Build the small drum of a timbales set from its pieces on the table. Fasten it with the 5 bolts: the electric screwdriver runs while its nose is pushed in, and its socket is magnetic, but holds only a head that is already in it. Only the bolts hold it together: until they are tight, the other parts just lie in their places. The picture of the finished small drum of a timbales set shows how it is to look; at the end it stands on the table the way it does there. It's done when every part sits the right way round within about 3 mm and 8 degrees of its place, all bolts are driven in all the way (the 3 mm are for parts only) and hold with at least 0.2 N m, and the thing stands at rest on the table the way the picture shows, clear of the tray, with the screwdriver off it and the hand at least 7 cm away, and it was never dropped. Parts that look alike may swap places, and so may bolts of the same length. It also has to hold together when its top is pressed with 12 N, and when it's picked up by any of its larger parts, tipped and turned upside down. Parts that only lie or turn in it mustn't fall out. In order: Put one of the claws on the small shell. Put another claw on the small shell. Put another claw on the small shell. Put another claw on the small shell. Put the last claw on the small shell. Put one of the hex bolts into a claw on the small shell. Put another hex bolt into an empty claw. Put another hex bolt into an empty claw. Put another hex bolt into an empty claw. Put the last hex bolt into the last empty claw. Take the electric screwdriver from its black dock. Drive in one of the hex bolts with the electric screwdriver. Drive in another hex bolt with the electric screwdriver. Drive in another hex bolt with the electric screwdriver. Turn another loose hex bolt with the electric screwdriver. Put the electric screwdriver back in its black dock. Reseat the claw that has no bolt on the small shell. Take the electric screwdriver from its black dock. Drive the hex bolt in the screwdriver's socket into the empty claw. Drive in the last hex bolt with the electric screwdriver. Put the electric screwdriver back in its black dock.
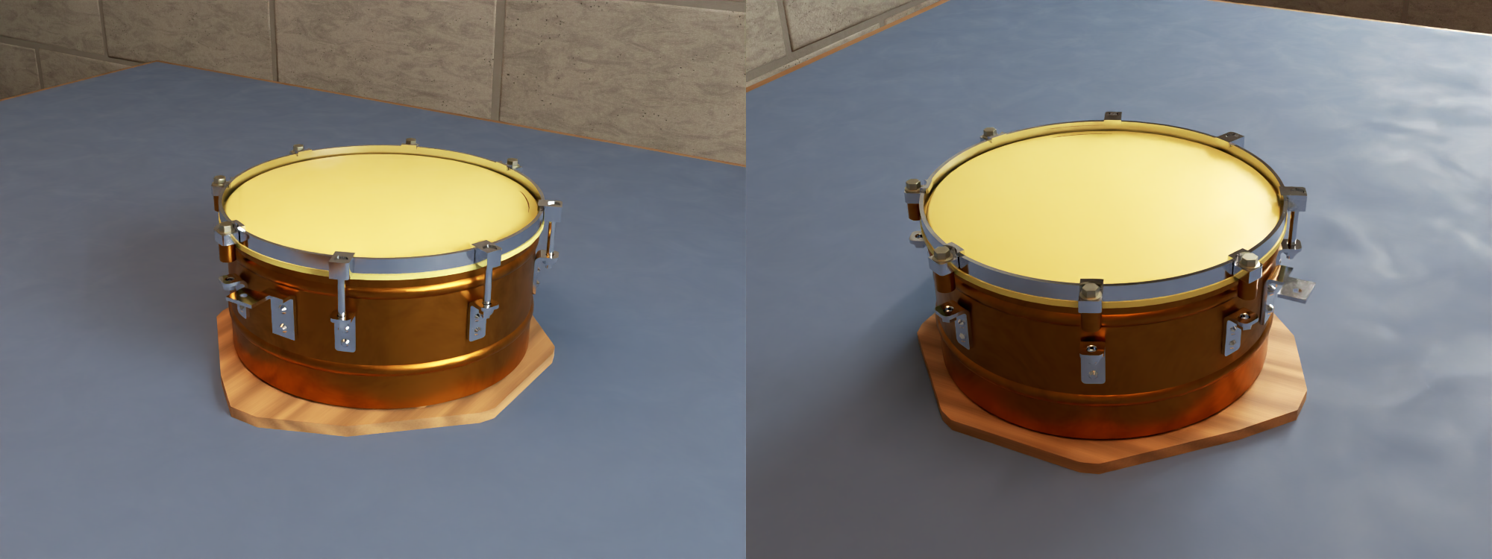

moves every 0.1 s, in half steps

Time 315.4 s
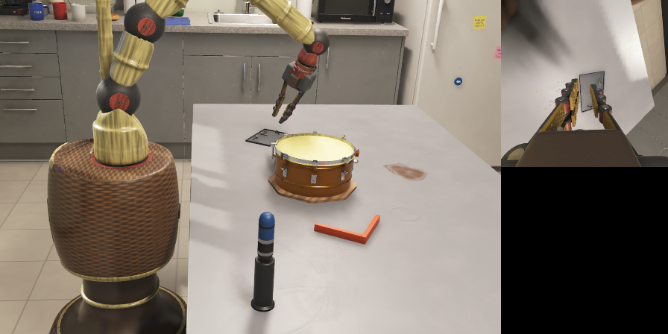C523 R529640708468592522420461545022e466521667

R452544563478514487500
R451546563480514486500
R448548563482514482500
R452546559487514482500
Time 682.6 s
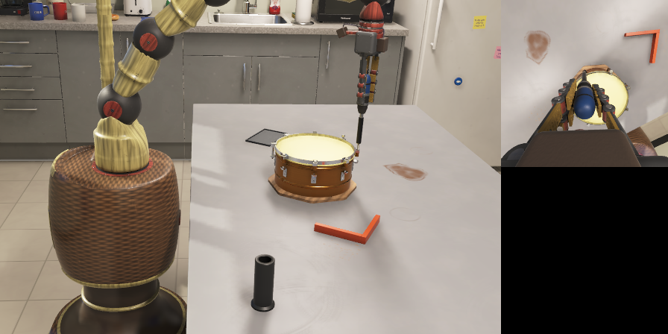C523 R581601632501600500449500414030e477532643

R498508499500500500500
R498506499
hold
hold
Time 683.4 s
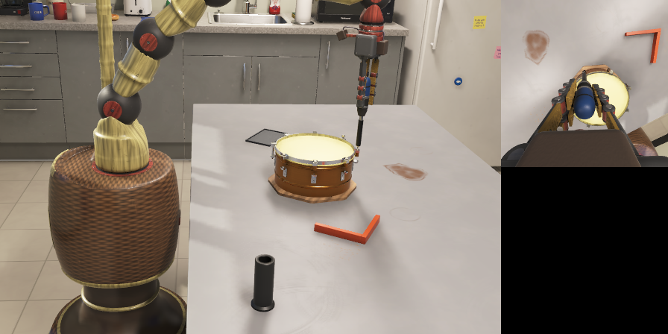C523 R581603631500600500449500414030e478532643

hold
R497496501
hold
hold
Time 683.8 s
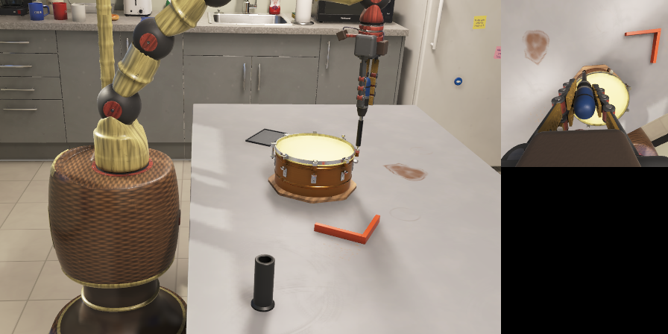C523 R581603631500600500449500414030e478532643

R497498501
R497502501
R498504499
R498504499
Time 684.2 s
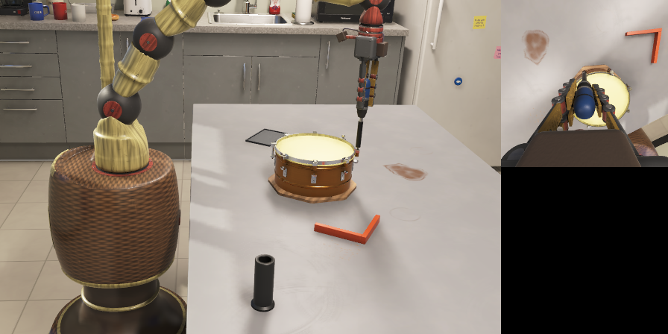C523 R581605631500600500449500414030e478532643

R498502499
hold
hold
hold
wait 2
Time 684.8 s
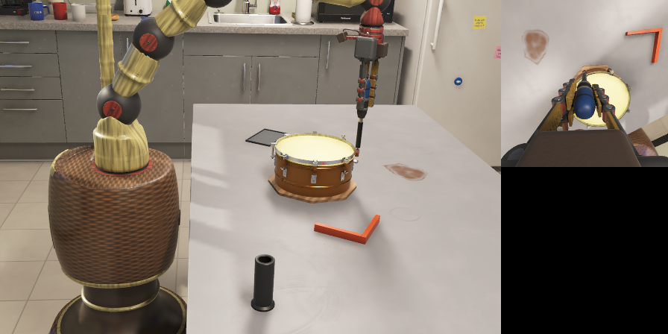C523 R581605631500600500449500414030e478533643

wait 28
R497502501
R497504501
hold
hold
R497504501
hold
R496504500
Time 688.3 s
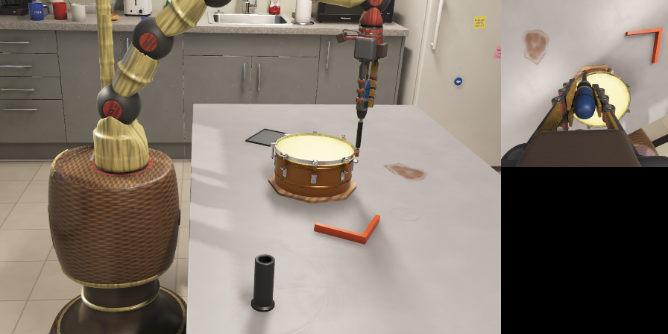C523 R581605632500600500449500414030e478533643

R498504499
R498506499
hold
hold
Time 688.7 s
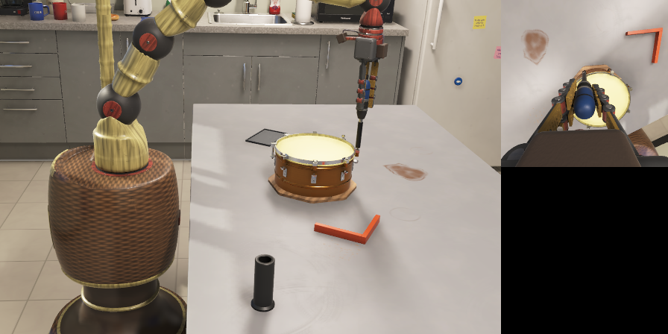C523 R581605632500600500449500414030e478533643

hold
hold
hold
hold
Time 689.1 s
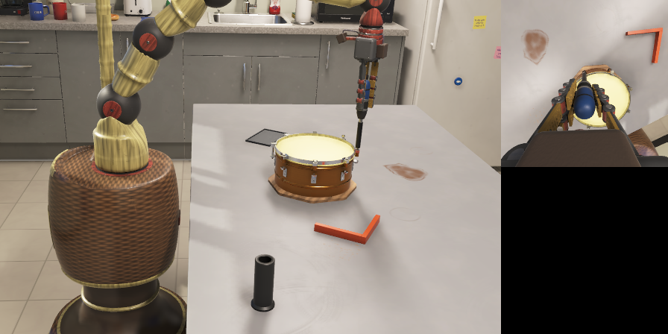C523 R581605632500600500449500414030e478533643

hold
R497506501
hold
hold
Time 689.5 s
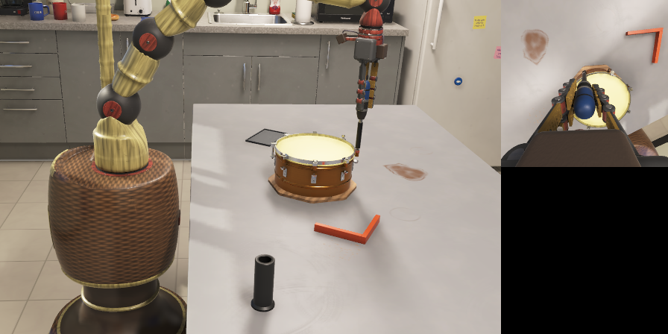C523 R581606632500600500449500414030e478533643

hold
hold
hold
hold
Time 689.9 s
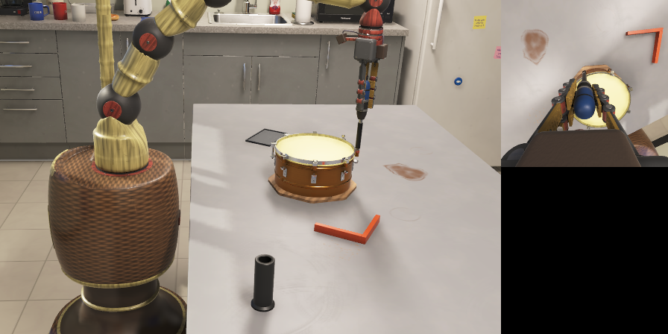C523 R581606632500600500449500414030e478533643

hold
hold
hold
hold
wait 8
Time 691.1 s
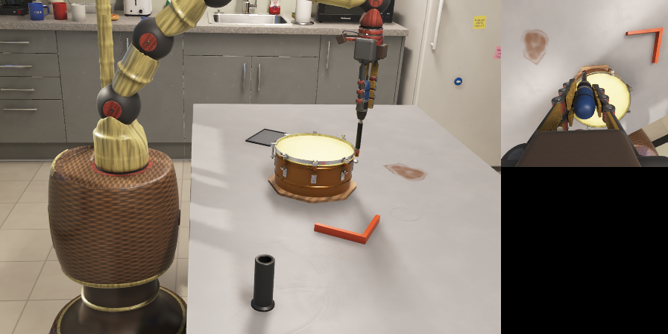C523 R581606632500600500449500414030e478533643

hold
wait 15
R496504498
hold
R496504500
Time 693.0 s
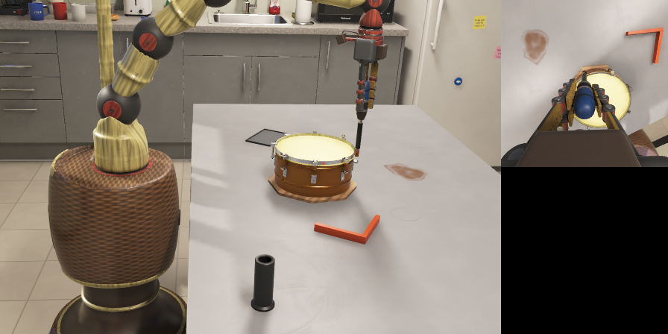C523 R581606631500600500449500414030e478533643

hold
hold
R498504499
hold
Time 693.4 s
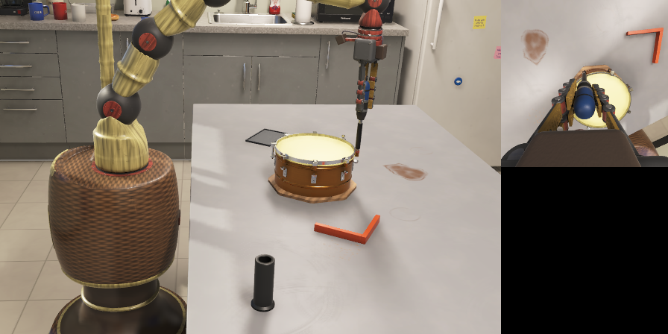C523 R581606632500600500449500414030e478533643

hold
R496504500
hold
hold
